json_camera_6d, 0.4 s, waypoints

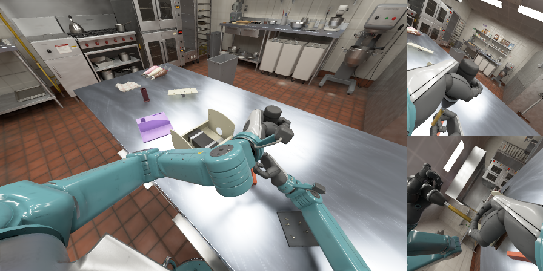R 148 86 439, -93 -14 -33, -11 -78 62, 0, tips 18 40 106, 19 53 107, 6 45 64. L 207 -27 348, 95 2 32, 21 72 -66, 0, tips 15 -44 122, 21 -47 125, 5 -41 122. Base. Head 21 45. Camera 528, 0 -71 -70
{"right": {"position": [0.148, 0.086, 0.439], "rotation": [0.341, -0.616, -0.710, -0.106, -0.775, 0.622], "gripper": 0.000, "thumb": [0.018, 0.040, 0.106], "index": [0.019, 0.053, 0.107], "middle": [0.006, 0.045, 0.064]}, "left": {"position": [0.207, -0.027, 0.348], "rotation": [0.247, -0.692, -0.678, 0.207, 0.722, -0.661], "gripper": 0.000, "thumb": [0.015, -0.044, 0.122], "index": [0.021, -0.047, 0.125], "middle": [0.005, -0.041, 0.122]}, "base": [0.000, 0.000, 0.000], "head": [0.370, 0.779]}

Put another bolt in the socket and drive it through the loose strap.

{"right": {"position": [0.147, 0.086, 0.439], "rotation": [0.342, -0.616, -0.710, -0.106, -0.776, 0.622], "gripper": 0.000, "thumb": [0.018, 0.043, 0.104], "index": [0.019, 0.051, 0.106], "middle": [0.006, 0.045, 0.064]}, "left": {"position": [0.208, -0.025, 0.347], "rotation": [0.255, -0.690, -0.677, 0.206, 0.723, -0.659], "gripper": 0.000, "thumb": [0.029, -0.075, 0.104], "index": [0.017, -0.013, 0.101], "middle": [0.005, -0.035, 0.117]}, "base": [0.000, 0.000, 0.000], "head": [0.368, 0.779]}
